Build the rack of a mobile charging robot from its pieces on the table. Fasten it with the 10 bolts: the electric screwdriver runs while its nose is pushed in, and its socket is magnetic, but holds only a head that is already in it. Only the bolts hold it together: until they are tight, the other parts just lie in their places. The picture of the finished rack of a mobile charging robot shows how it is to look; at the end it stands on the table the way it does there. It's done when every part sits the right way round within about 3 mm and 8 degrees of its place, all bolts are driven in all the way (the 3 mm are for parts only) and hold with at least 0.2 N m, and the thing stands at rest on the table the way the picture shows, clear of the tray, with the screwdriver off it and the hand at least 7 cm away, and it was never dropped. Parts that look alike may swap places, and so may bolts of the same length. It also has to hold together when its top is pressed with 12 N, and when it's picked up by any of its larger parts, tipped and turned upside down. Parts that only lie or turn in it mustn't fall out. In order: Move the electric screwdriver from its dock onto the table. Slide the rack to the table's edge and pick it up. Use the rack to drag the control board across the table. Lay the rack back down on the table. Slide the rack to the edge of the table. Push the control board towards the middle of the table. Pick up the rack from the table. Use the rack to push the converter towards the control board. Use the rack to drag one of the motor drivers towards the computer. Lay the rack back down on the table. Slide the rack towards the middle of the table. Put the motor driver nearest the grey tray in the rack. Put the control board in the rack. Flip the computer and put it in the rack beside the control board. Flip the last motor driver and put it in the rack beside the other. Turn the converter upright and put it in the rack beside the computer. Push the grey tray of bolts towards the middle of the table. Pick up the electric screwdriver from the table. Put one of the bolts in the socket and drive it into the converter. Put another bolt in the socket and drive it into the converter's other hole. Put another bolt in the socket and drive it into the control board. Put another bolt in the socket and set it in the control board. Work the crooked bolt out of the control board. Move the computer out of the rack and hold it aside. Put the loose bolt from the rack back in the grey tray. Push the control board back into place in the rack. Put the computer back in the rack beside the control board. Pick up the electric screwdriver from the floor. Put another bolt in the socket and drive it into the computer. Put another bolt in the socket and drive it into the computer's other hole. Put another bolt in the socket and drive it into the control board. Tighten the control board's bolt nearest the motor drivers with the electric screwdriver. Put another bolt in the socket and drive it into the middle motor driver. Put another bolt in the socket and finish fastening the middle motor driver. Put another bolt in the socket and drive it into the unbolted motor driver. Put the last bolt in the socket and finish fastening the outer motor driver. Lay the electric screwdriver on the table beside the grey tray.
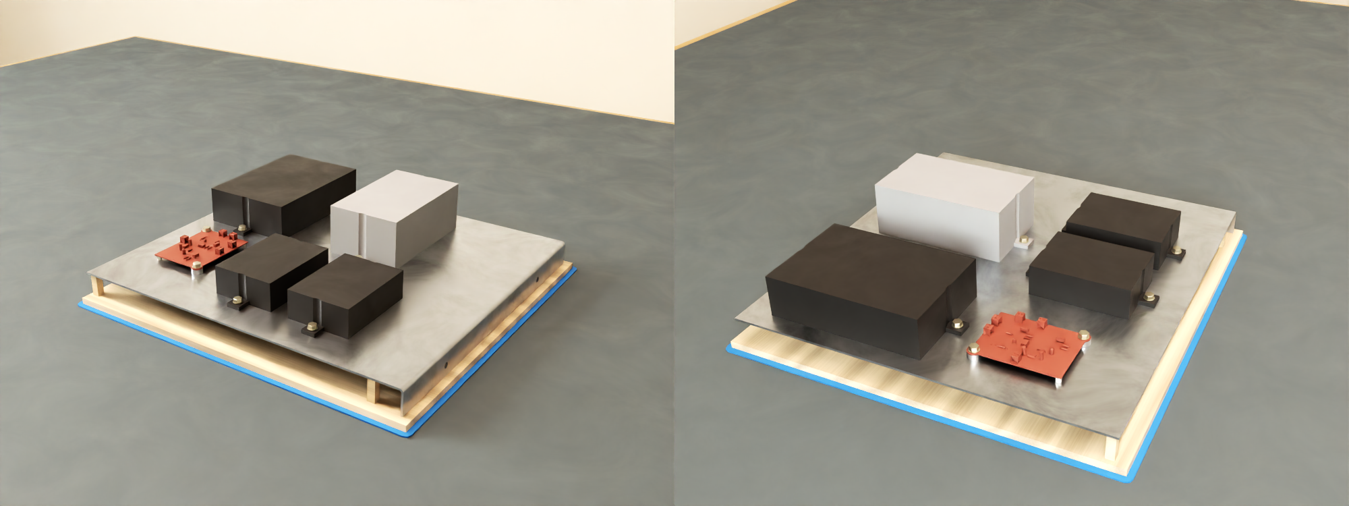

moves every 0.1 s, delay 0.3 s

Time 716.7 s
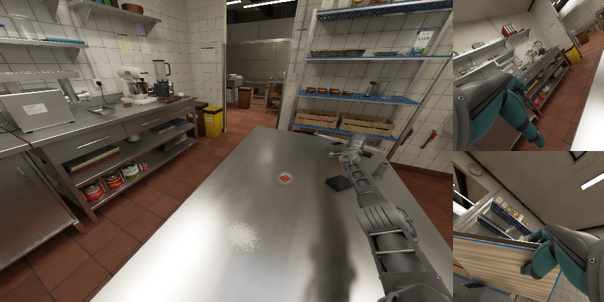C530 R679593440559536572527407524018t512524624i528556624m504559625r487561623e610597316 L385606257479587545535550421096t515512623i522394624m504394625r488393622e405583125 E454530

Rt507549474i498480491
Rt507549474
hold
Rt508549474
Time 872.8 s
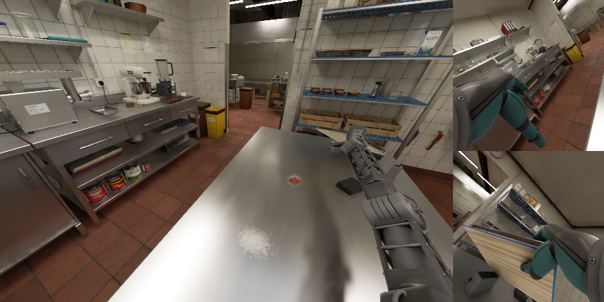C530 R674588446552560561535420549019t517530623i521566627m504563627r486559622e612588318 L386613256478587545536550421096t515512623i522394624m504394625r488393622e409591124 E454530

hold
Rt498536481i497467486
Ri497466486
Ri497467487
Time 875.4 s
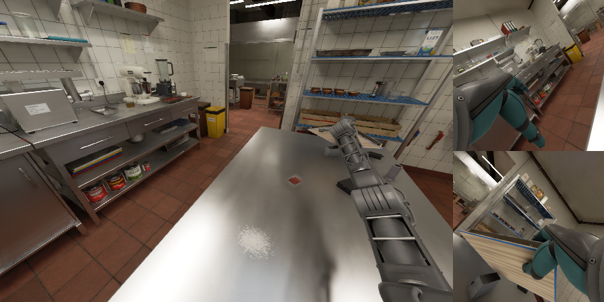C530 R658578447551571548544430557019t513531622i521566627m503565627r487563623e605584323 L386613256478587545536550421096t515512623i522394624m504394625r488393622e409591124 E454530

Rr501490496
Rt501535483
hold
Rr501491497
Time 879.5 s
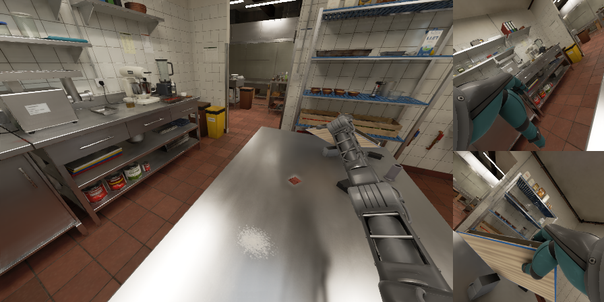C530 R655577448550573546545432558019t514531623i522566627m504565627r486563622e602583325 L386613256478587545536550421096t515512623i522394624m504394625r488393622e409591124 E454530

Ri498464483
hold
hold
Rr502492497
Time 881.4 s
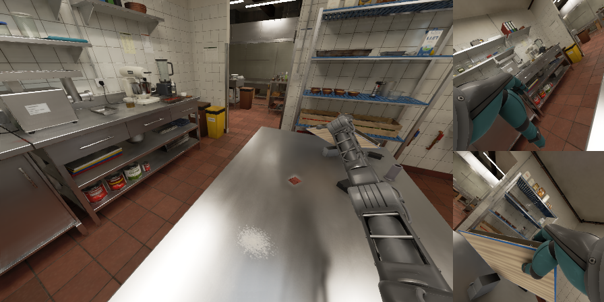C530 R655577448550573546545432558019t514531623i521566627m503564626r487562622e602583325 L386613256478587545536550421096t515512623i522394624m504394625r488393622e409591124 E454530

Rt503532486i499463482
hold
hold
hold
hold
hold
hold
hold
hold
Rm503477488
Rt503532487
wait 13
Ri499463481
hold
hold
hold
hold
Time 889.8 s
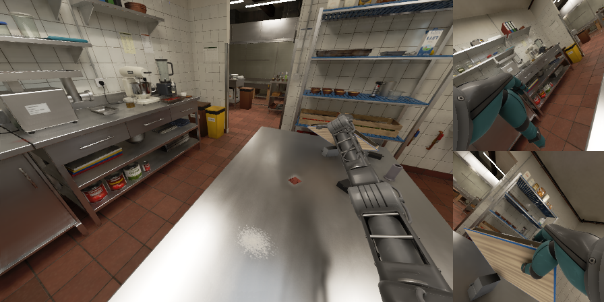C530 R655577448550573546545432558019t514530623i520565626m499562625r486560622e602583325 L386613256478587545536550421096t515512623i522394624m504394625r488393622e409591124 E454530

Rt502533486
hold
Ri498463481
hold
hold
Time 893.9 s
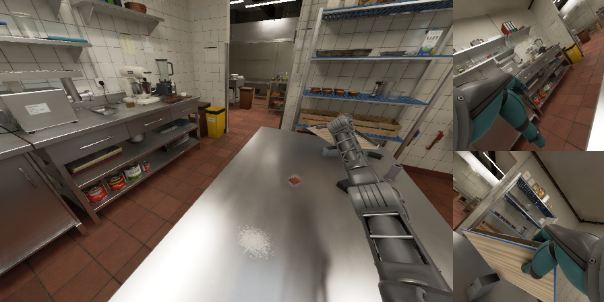C530 R655577447550573546545432558019t514530623i521565626m504563625r486561622e602583325 L386613256478587545536550421096t515512623i522394624m504394625r488393622e409591124 E454530

Re498482501 L499486499e501485500
Rr501493497e501479499 L499483499e501483500
Re504474497 L499480500e502480500
Re506469496 L498478500e503479500
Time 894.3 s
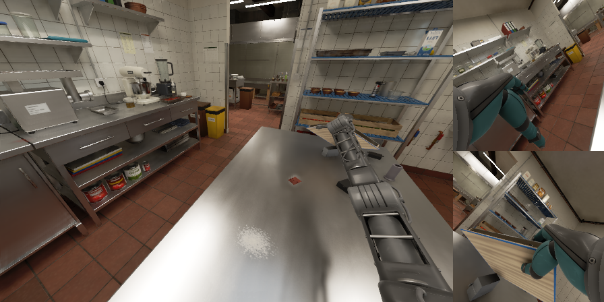C530 R655577447550573546545432558019t514530623i521565626m504563625r486561622e602583324 L386610256478586545536550421096t515512623i522394624m504394625r488393622e408589124 E454530

Re508464494 L498478500e504479500
Re510459492 L499479500e504479500
Re512454491 L499479500e504479500
R495505498e513449490 L499480500e504481500
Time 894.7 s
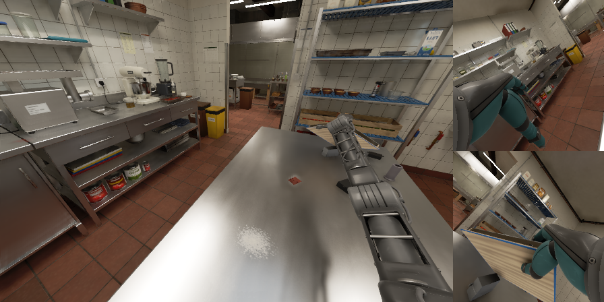C530 R655577448550573546545432558019t514530623i521565626m504563625r486561622e602583325 L386602256478586545536550421096t515512623i522394624m504394625r488393622e408581124 E454530

Re513446489 L498482500e504484500
Re514443489 L499486500e504487500
Re514441489 L499490499
Re514440488 L499494499
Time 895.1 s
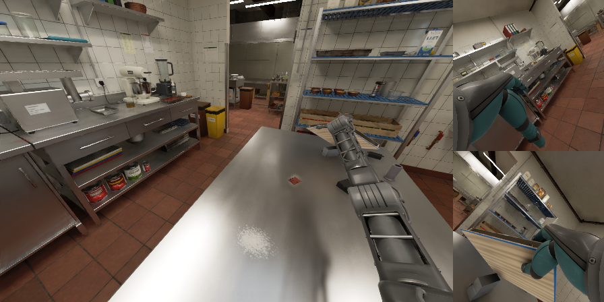C530 R655577448550573546545432558019t514530623i521565626m504563625r486561622e602583325 L386594256478586545536550421096t515512623i522394624m504394625r488393622e408573124 E454530

Re514440488 L498497500
Re514440488 L498498500
Re514440488
Re514440488
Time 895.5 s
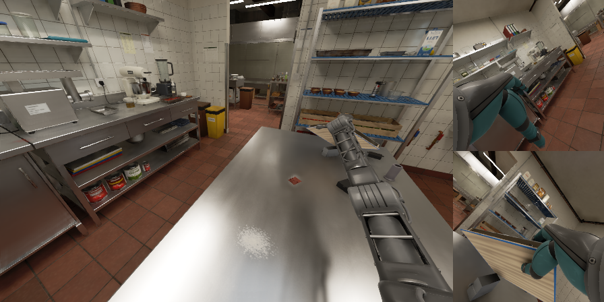C530 R655577447550573546545432558019t514530623i521565626m504563625r486561622e602583325 L386591256478587545536550421096t515512623i522394624m504394625r488393622e408569124 E454530

Re514440488
Re514440488
Re514440488
Re514440488
Rm501480491 L499502500
L499512499
L499522499
L500526499
Rm503480490 L500522500
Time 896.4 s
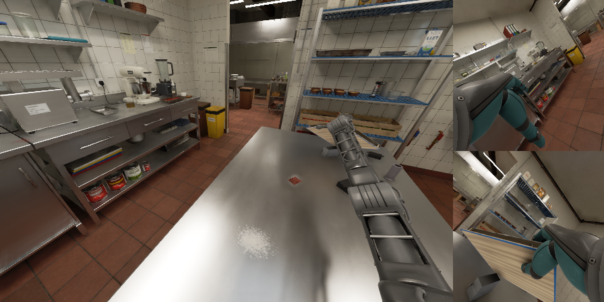C530 R655577447550573546545432558019t514530623i521565626m503563625r486561622e603583324 L386591256478587545536550421096t515512623i522394624m504394625r488393622e408569124 E454530

L499513500
Rr501494498
hold
hold
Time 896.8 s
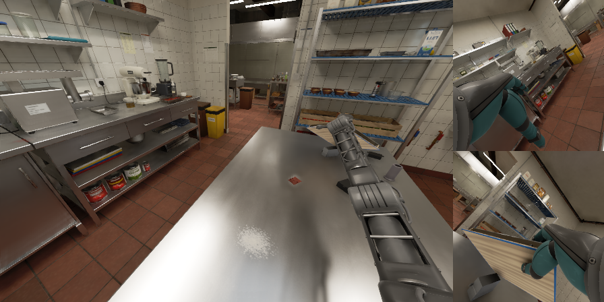C530 R655577448550573546545432558019t514530623i520565626m502563625r486561622e603583324 L386600256478587545536550421096t515512623i522394624m504394625r488393622e408572124 E454530

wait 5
Le499507500
hold
Le499512500
hold
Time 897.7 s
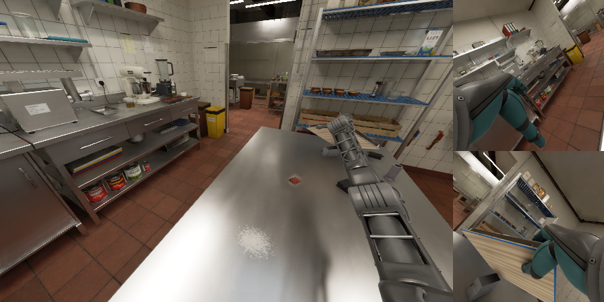C530 R655577447550573546545432558019t514530623i520565626m503563625r486561622e603583324 L386601256478587545536550421096t515512623i522394624m504394625r488393622e408572124 E454530

Le499512500
Le499511501
Re492487505 Le500512501
Re493485504 Le500510501
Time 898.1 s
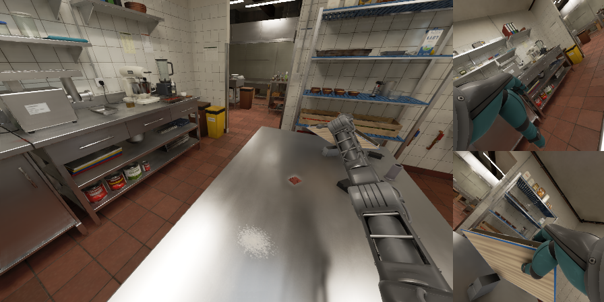C530 R655576447550573546545432558019t514530623i520565626m503563625r486561622e602583325 L386601256478587545536550421096t515512623i522394624m504394625r488393622e408575124 E454530

Re493485504 Le500510501
Re493485504 Le500511501
Re493485504 Le500511501
Re493485504 Le501512502
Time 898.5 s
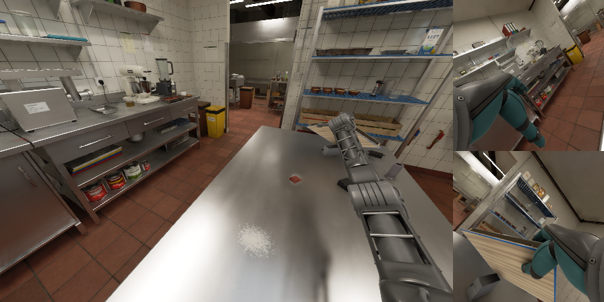C531 R662577446551573545546432557019t514530623i520565626m503563625r486561622e607584324 L390601259479587545535550421096t515512623i522394624m504394625r488393622e409581127 E454530

Re493485504 Le501513502
Re493485504 Le501514502
Re493485504 Le501514503
Re493485504 L499500500e502514503
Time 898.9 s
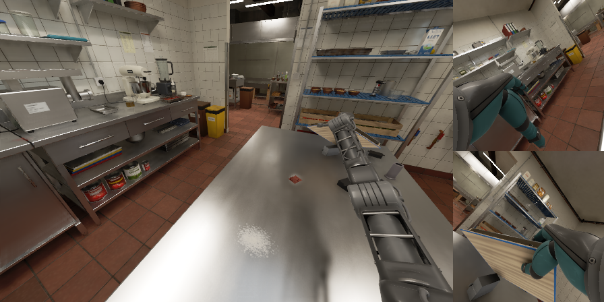C531 R662577446551573545546432558019t514530623i520565626m503563625r486561622e607584324 L390602259479587545534550421096t515512623i522394624m504394625r488393622e409585127 E454530

Re493485504
Re493485504
Re493485504
Re493485504
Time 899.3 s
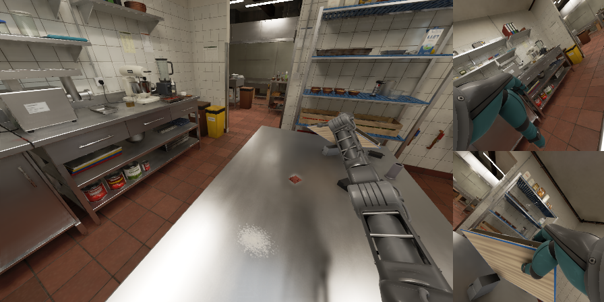C531 R662577446551573545546432558019t514530623i520565626m503563625r486561622e607584324 L390602259479587545535550421096t515512623i522394624m504394625r488393622e409591128 E454530

Re493485504
Re493485504
Re493485504
hold
L499498499
L499496499
Re493486504 L499492500e500492500
R495506498e496484502 L498488500e500487500
Re498482501 L498485500e501484500
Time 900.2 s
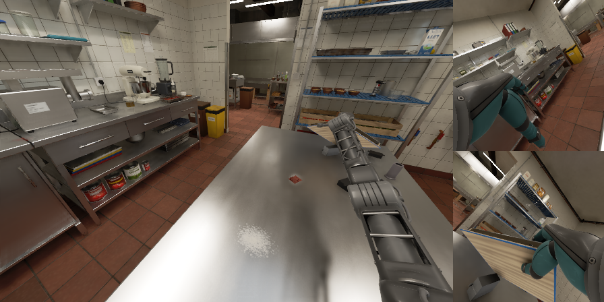C531 R662577446551573545546432558019t514530623i520565626m503563625r486561622e607584324 L390602259479587545535550421096t515512623i522394624m504394625r488393622e409592128 E454530

Re501478499 L498483499e502483500
Re504474497 L499480499e502481500
Re507470495 L499478499e503479500
Rm501480491e509465494 L499478500e503478501
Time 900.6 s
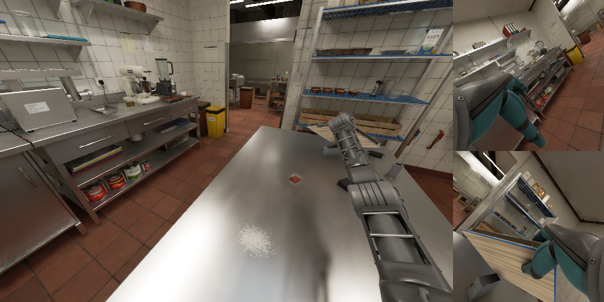C531 R662577446551573545546432558019t514530623i520565626m503563625r486561622e607584324 L390597259479586545534550421096t515512623i522394624m504394625r488393622e408587128 E454530

Re511459492 L499478500e503479501
Re513454491 L499478500e503479501
Re514450489 L499479500e503480500
R495505498i499462480m504480490e515446488 L499481500e502482500
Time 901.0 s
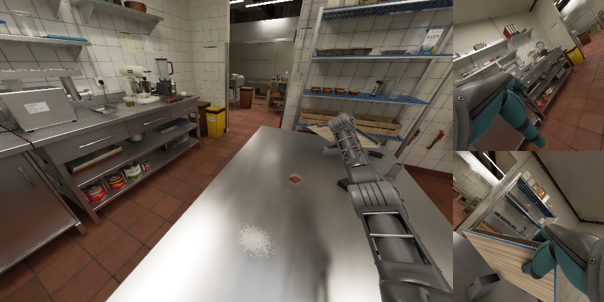C531 R662577446551573545546432558019t514530623i520565626m503563625r486561622e607584324 L390589259479587545534550421096t515512623i522394624m504394625r488393622e408579128 E454530

Re515442488 L499484500
Re516440487 L499487500e501488500
Re516438487 L499491500
Re516437487 L499494499
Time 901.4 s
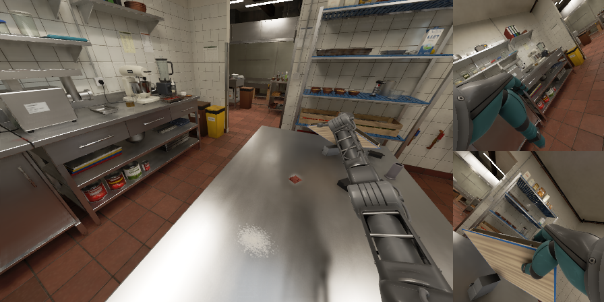C531 R662577446550573546546432558019t514530623i520565626m502563625r486561622e607584324 L390581259479587545535550421096t515512623i522394624m504394625r488393622e409571128 E454530

Re516437487
Re516437487
Re516437487
Re516437487
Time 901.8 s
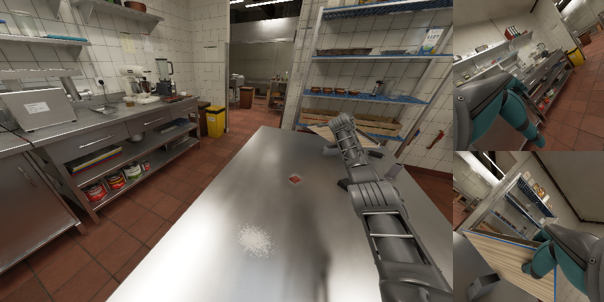C531 R662577446551573545546432558019t514530623i520565626m503563625r486561622e607584324 L390577259479587545535550421096t515512623i522394624m504394625r488393622e409568128 E454530

Re516437487
Re516437487
Re516437487
Re516437487
L498504500
L498513500
L499524500
L499535499
L498542499
L498544500
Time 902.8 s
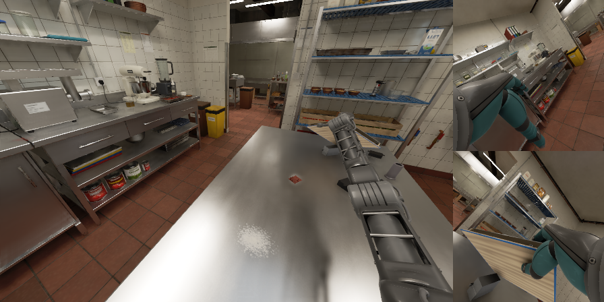C531 R662577446551573545546432558019t514530623i520565626m503563625r486561622e607584324 L390579259479587545534550421096t515512623i522394624m504394625r488393622e409568128 E454530

L498538500
L499528500
Rm502480491 L499517500
L499508500
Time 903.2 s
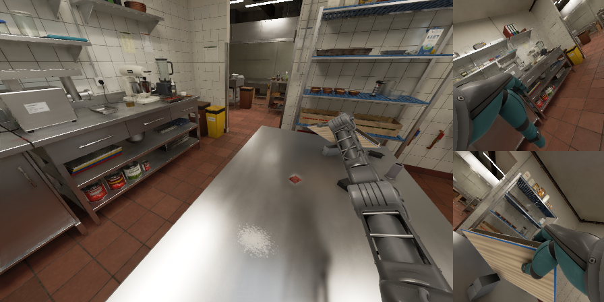C531 R662577446551573545546432558019t514530623i520565626m503563625r486561622e607584324 L389595259479587545535550421096t515512623i522394624m504394625r488393622e409573127 E454530

hold
Ri498463481
Rt503533486
Ri498463481
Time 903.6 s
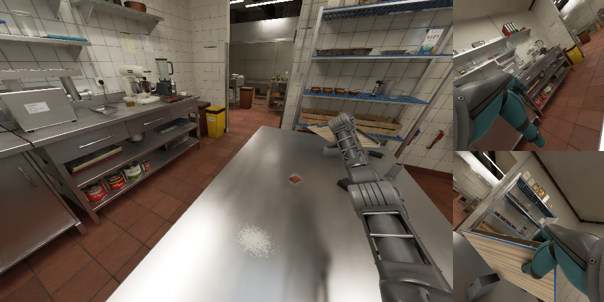C531 R662577446551573545546432557019t514530623i521565626m506564626r487562622e607584324 L389604259479587545535550421096t515512623i522394624m504394625r488393622e409575126 E454530

hold
hold
hold
hold
Rt504533486m498479490 Le500508500
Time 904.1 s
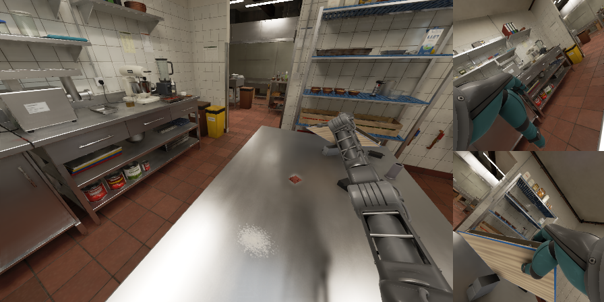C531 R662577446551573546546432557019t514530623i521565626m507564626r487562622e607584324 L389604259479587545535550421096t515512623i522394624m504394625r488393622e409575126 E454530

Re490487505
Re491487504 Le499513500
Re493483503
Re493484503 Le500512500
Re493484503
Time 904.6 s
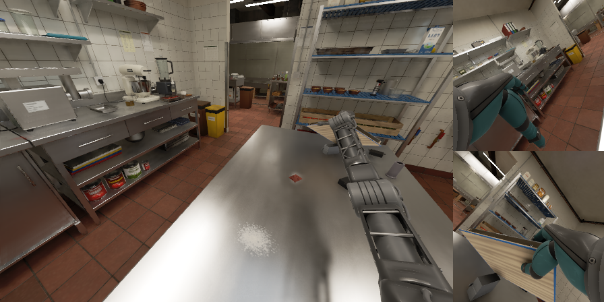C530 R655574445551573546545432558019t515530623i521565626m506563626r487561622e600583324 L384601256478586545535550421096t515512623i522394624m504394625r488393622e405575124 E454530

Re493485503 Le500512501
Re493485503 Le500512501
Re493485503 Le500513501
Re493485503 Le500512501
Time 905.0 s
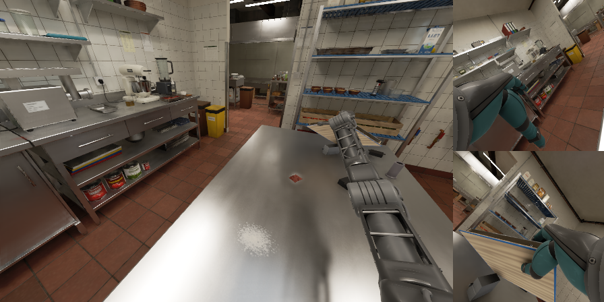C530 R655574445550573546545432558019t515530623i521565626m506564626r487561622e600583324 L384601256478587545535550421096t515512623i522394624m504394625r488393622e405579124 E454530

Re493485503 Le501512501
Re493485503 Le501513502
Re493485503 Le501514502
Re493485503 Le502515503
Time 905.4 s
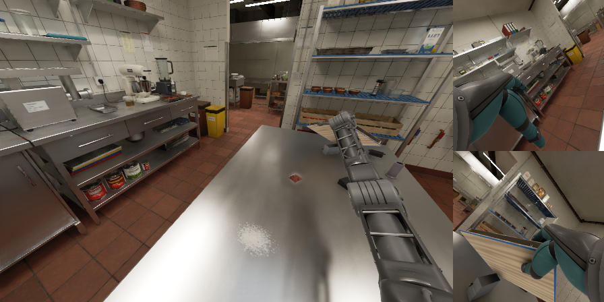C530 R655574445550573546545432558019t515530623i521565626m506564626r487561622e600583324 L384601256478587545535550421096t515512623i522394624m504394625r488393622e404584125 E454530

Rr501493498e493485503 Le502515503
Rt504533486e493485503
Re493485503
Rr501492497e493484503
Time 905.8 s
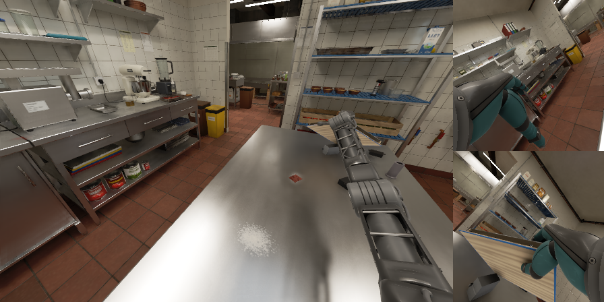C530 R655574445550573546545432558019t515530623i521565626m506564626r487561622e600583324 L384601256478587545535550421096t515512623i522394624m504394625r488393622e405589125 E454530

Re493485503
Re493485503
Re493485503
Re493485503
Re493485503
L499499499
L499497499
L498493499e500494500
L498490500e500489500
R495506498 L499487500e500486500
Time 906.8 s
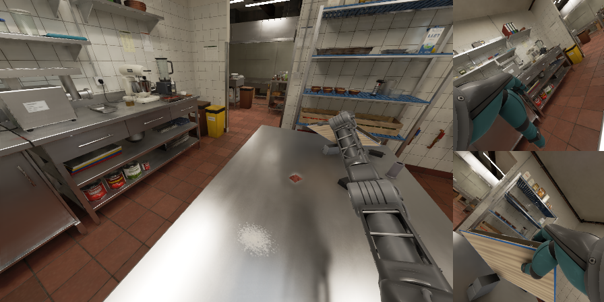C530 R655574445550573546545432558019t515530623i521565626m506563626r487561622e600583324 L384601256478587545535550421096t515512623i522394624m504394625r488393622e405592126 E454530

Re497483501 L499485500e500484500
Re498482501 L499482500e500482500
Re500479500 L498480499e501481500
Rt504533486e502474498 L498478499e502479500
